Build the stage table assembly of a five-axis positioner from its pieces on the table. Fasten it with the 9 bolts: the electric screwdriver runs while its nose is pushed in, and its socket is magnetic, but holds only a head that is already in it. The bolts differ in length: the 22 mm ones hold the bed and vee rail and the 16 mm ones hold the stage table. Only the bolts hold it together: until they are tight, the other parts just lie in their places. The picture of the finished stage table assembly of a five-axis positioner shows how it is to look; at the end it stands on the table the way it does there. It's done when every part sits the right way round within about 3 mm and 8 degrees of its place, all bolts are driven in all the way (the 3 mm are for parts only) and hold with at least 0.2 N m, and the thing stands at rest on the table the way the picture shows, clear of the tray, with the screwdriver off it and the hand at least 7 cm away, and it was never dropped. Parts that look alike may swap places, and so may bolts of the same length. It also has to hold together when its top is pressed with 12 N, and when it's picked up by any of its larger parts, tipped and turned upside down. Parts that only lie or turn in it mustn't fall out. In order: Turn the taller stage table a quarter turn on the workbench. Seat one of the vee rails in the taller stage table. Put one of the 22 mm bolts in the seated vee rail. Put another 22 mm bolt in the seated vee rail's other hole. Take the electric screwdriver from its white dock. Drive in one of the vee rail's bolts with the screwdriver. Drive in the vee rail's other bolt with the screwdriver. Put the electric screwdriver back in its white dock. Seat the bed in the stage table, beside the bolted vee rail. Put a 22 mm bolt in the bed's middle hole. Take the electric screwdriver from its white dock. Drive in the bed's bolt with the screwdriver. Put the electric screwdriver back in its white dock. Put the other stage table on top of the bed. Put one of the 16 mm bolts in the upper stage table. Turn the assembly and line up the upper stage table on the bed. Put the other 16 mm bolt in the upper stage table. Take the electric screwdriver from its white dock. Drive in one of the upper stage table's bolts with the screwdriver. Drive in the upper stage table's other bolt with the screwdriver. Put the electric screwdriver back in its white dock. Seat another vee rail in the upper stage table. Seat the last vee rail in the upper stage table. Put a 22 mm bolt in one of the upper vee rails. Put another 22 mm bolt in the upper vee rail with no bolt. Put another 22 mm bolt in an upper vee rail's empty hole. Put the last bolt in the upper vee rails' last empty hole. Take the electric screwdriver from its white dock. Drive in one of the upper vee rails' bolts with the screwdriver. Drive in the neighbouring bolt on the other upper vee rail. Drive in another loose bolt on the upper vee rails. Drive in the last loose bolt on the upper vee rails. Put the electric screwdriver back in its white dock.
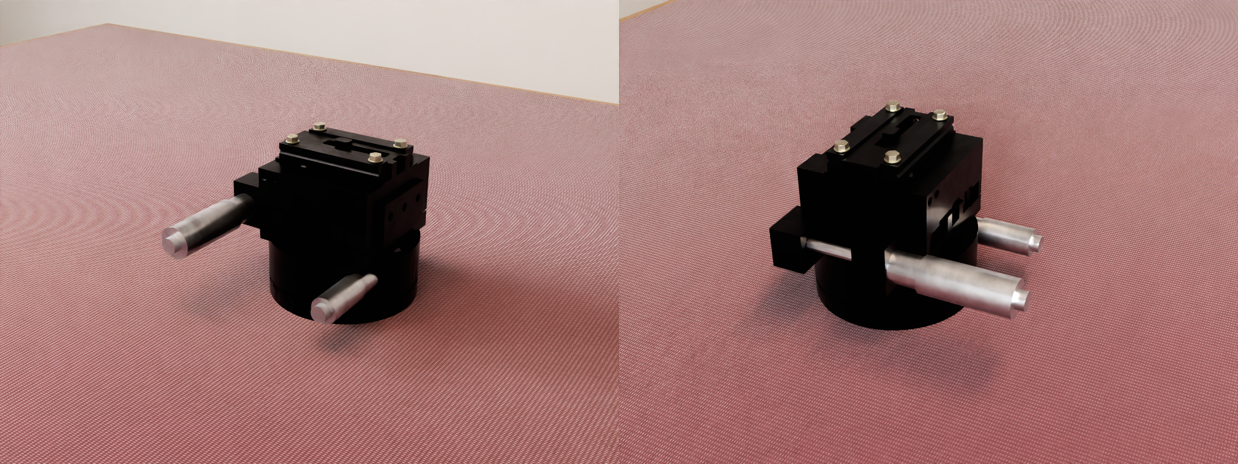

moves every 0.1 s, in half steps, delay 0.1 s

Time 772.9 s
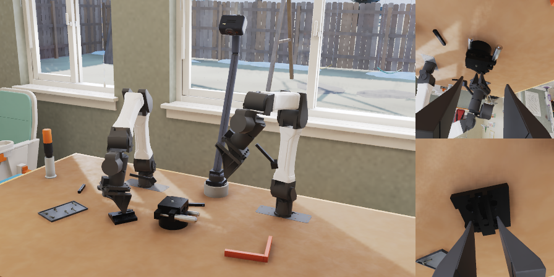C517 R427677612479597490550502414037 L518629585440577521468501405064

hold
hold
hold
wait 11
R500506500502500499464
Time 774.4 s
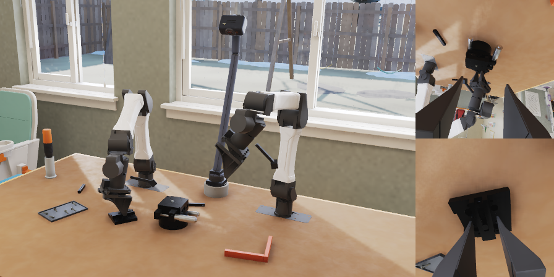C517 R427679612479597490550502414037 L518629585440577521468501405064

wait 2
R504504499
R502504499
R499498498500500500500
R499490496498500501500
R500480494496500501500
R500470492
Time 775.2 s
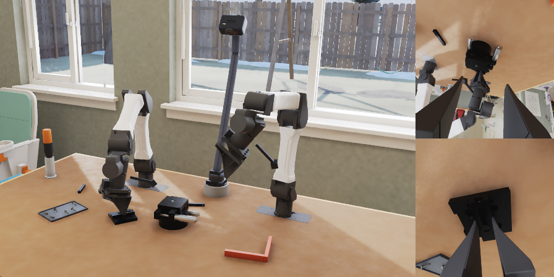C517 R427679612479597490550502413022 L518629585440577521468501405064

R497460489
R496452487
R496450487492500500500
R495456491
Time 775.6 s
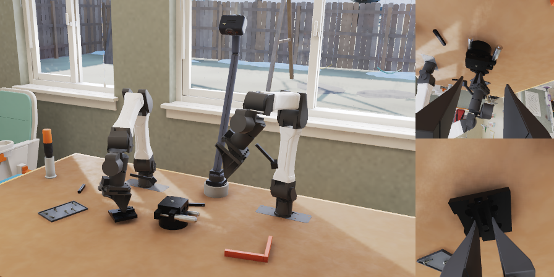C517 R427675612479597491550503413022 L518629585440577521468501405064

R496466493
hold
hold
hold
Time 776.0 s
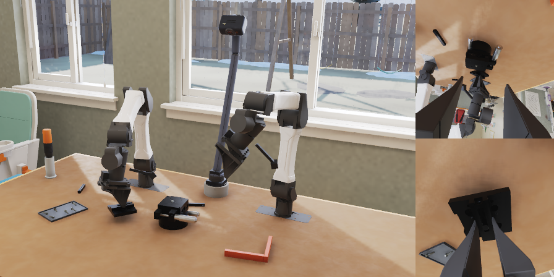C517 R427671612479597490550502413022 L518629585440577521468501405064

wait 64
R505476488496498501500
R513464481496492501500
R525450473494486500500
R543442468496478499500
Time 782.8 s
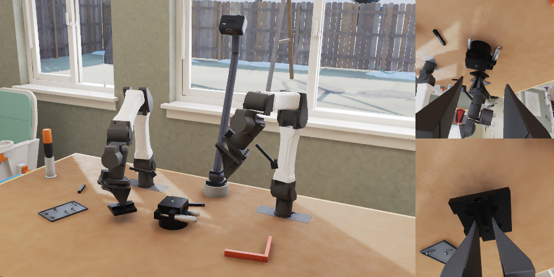C517 R427669612479597490551502414022 L518629585440577521468501405064

R557430466496472501500
R569418464498466501500
R580410467496460499500
R589412471496456499500
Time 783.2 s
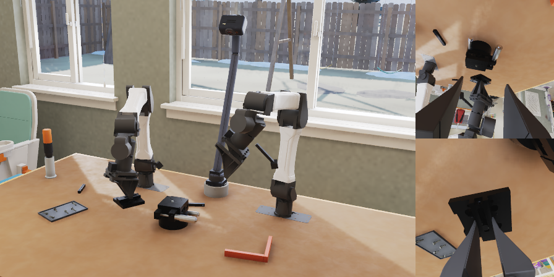C517 R436659607481597486563502423022 L518629585440577521468501405064

R596430479498454499500
R598452487498454501500
R600476492498454501500
R603490496498454499500
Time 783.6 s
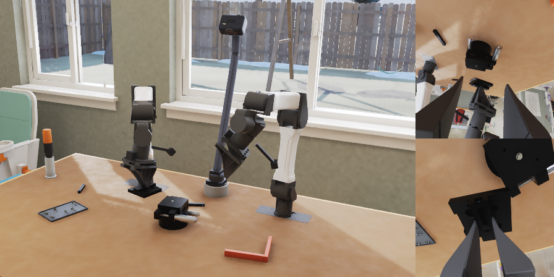C517 R451648603485597482581501442022 L518629585440577521468501405064

R600500499498456499500
R591504504496460499500
R571510506496468499500
R549516502495478497500
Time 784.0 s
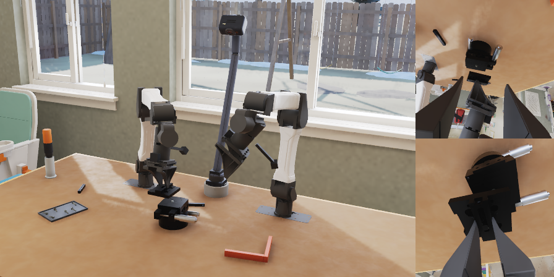C517 R467649603490597479593502464022 L518629585440577521468501405064

R527522500
R515522500
R506514498
hold
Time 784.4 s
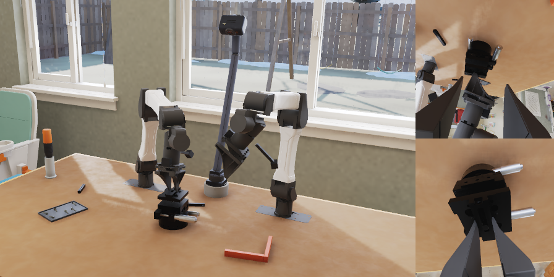C517 R473653604492597477596502473022 L518629585440577521468501405064

hold
hold
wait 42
R505496496
R506500498
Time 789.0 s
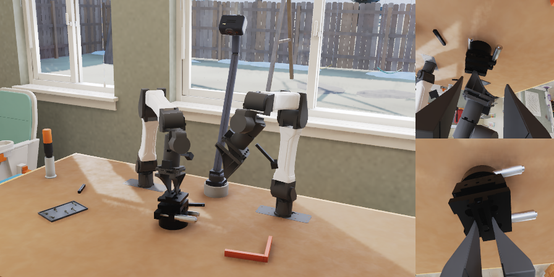C517 R473655604492597478596502473022 L518629585440577521468501405064

R504500499
hold
hold
hold
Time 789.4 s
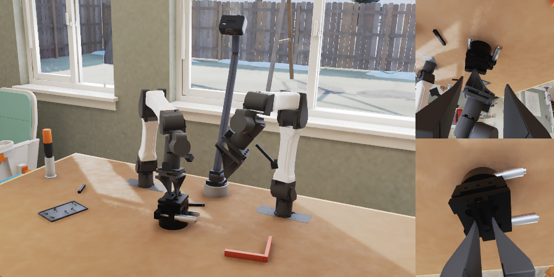C517 R473657604492597478596502473022 L518629585440577521468501405064

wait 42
R505492494
R502494493
R498494492495502497500
R498496494
R498496494
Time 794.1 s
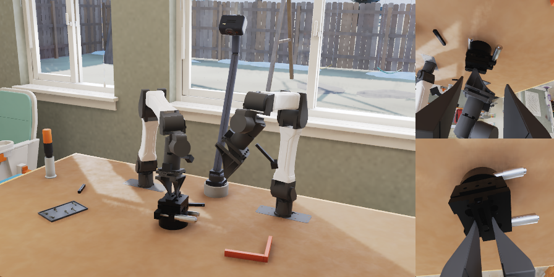C517 R473657604492597478596502473022 L518629585440577521468501405064

R498496494
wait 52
R501496496
R499500498498500499515
R498504499500502500512
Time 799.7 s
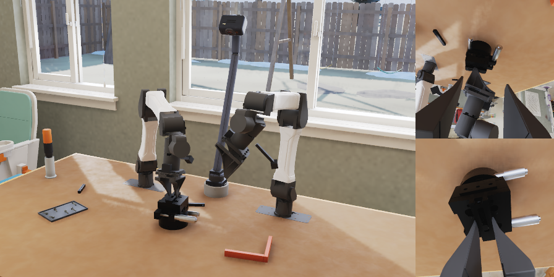C517 R473658604492597478596502473022 L518629585440577521468501405064

hold
hold
hold
hold
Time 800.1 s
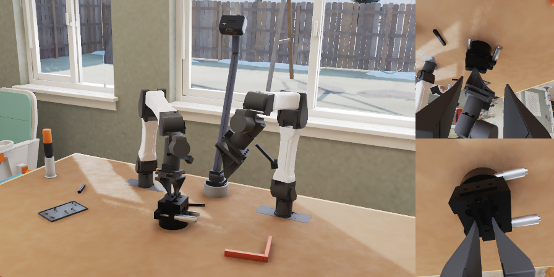C517 R473658604492597478596502472022 L518629585440577521468501405064

hold
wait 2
R499496498
R498486499
R497478497
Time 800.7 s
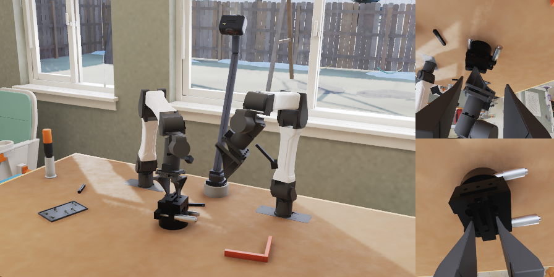C517 R473658604492597478596502472034 L518629585440577521468501405064

R499474496
R499474496
R498478499
R498484499
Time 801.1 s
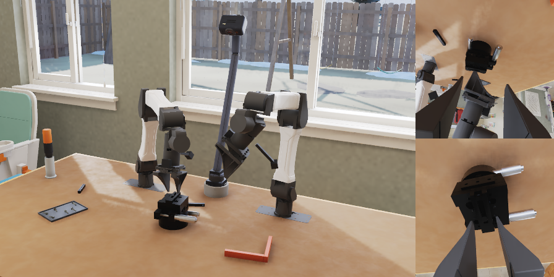C517 R473653604492597478596502472034 L518629585440577521468501405064

hold
hold
hold
hold
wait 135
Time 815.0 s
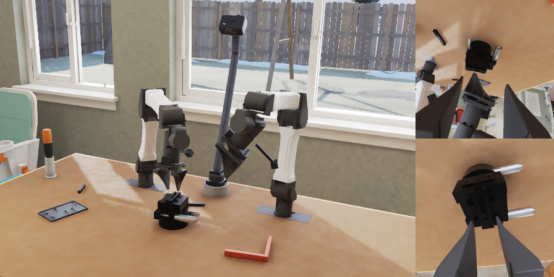C517 R473652604492597478596502472034 L518629585440577521468501405064

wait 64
R493500498502502499490
R481496491504510499500
R464492484503520497479
R445486477505530494500
R432486475506536492500
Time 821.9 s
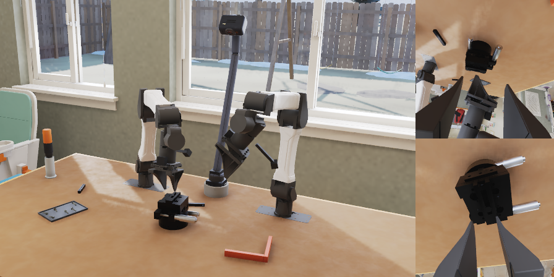C517 R469651602492598480594501465033 L518629585440577521468501405064

R423490473505542490500
R418498477505544490500
R415504482507546489500
R414510484507546489500
